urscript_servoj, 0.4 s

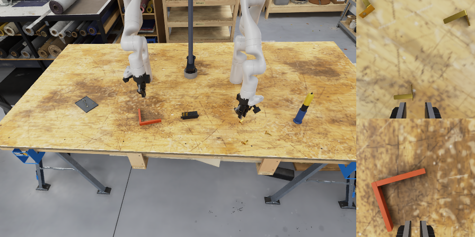R joints 26 18 19 114 -8 49 -93, 418 -256 170, 0 0 -100, -100 0 0, 10. L joints 10 33 11 108 -10 40 -27, 489 314 84, 0 0 -100, 57 -82 0, 22. Camera 1360 70 965, -68 -10 -73, -8 99 -5
servoj([0.4577, 0.3141, 0.3290, 1.9906, -0.1346, 0.8554, -1.6222]) # right
rq_move(225) # right
servoj([0.1701, 0.5844, 0.1974, 1.8837, -0.1767, 0.6906, -0.4772]) # left
rq_move(189) # left

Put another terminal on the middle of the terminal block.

servoj([0.1683, 0.5881, 0.2012, 1.8837, -0.1770, 0.6865, -0.4803]) # left
